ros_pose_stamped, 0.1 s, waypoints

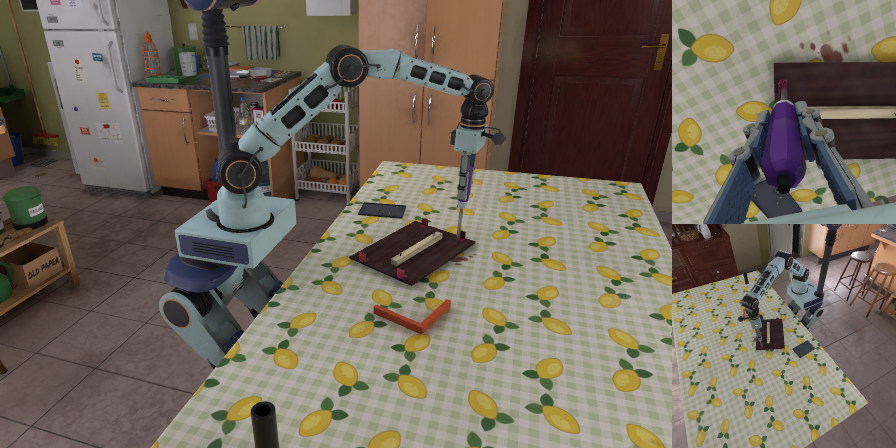R 553 318 167, -3 -1 -100, -17 -99 1, 28. Base. Camera 677 -1083 726, -31 85 -43, 94 33 -3
pose: {position: {x: 0.5529, y: 0.3177, z: 0.1665}, orientation: {x: 0.996, y: -0.084, z: -0.016, w: 0.006}}
gripper: {position: 0.0284}
base: {forward: 0.0000, left: 0.0000, turn_left: 0.000}

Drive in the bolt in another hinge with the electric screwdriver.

pose: {position: {x: 0.5524, y: 0.3167, z: 0.1604}, orientation: {x: 0.996, y: -0.083, z: -0.016, w: 0.007}}
gripper: {position: 0.0015}
base: {forward: -0.0005, left: -0.0002, turn_left: 0.000}
